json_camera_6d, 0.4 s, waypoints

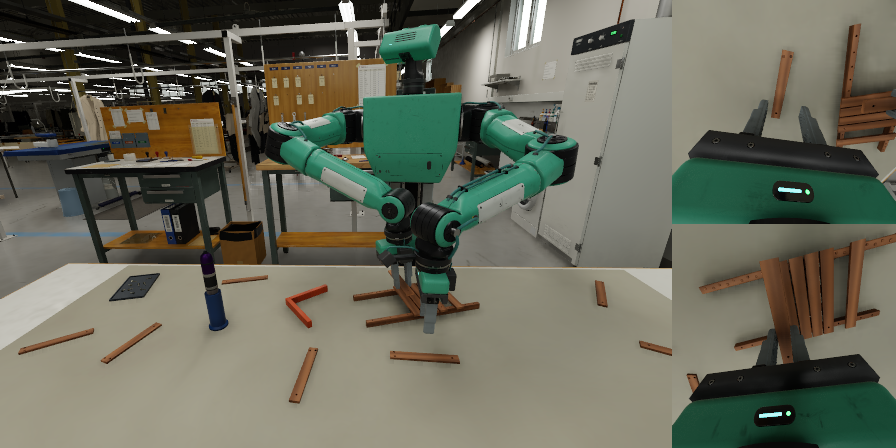R 172 150 843, 14 93 34, 98 -18 11, 19. L 188 196 676, 2 94 35, 12 -35 93, 46. Base. Camera 515, -4 -94 -33
{"right": {"position": [0.172, 0.150, 0.843], "rotation": [-0.163, -0.318, 0.934, 0.977, -0.182, 0.109], "gripper": 0.019}, "left": {"position": [0.188, 0.196, 0.676], "rotation": [-0.993, -0.025, 0.116, 0.118, -0.348, 0.930], "gripper": 0.046}, "base": [0.000, 0.000, 0.000]}

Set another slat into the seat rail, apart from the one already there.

{"right": {"position": [0.171, 0.178, 0.852], "rotation": [-0.211, -0.276, 0.938, 0.977, -0.100, 0.190], "gripper": 0.000}, "left": {"position": [0.188, 0.215, 0.681], "rotation": [-0.990, -0.009, 0.140, 0.135, -0.335, 0.933], "gripper": 0.046}, "base": [0.000, 0.000, 0.000]}
